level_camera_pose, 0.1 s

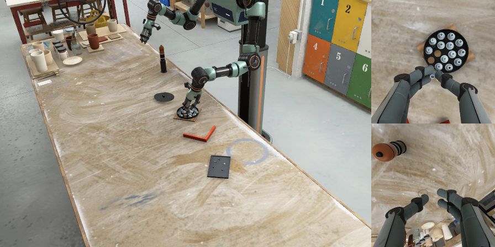R -320 854 2229, -37 93 -8, -36 -22 -90, 16, tips 0 -17 146, 12 16 147, -12 16 147. L -38 1029 1633, -26 94 21, 80 9 60, 4, tips 0 12 145, 12 -6 146, -12 -11 147. Base. Camera 1108, -3 57 82, 100 6 0
R420713807463593492464478410016t500500500i500500500m500500500 L490757658474594521580509560004t500500500i500500500m500500500 B500500500

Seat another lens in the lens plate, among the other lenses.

R420713807463593492464478409017 L490757658474594521580509560000t500497499m500504499 B500458500
